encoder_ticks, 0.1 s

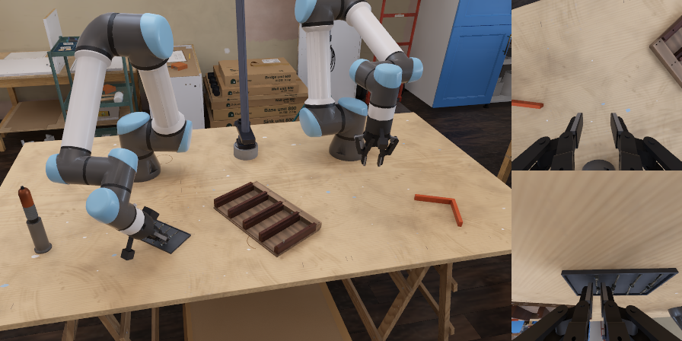R joints -17 22 112 101 74 -158, 498 -346 794, -43 41 -80, -69 -72 0, 11. L joints -8 -15 126 112 89 -23, 430 330 951, 0 0 -100, -26 -97 0, 40. Camera 1469 -268 1615, -83 18 -53, 20 98 1
1853,2302,3323,3198,2893,252,11,1962,1877,3487,3321,3061,1792,40

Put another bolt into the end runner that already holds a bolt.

1853,2306,3326,3206,2893,252,11,1962,1877,3487,3321,3061,1792,40
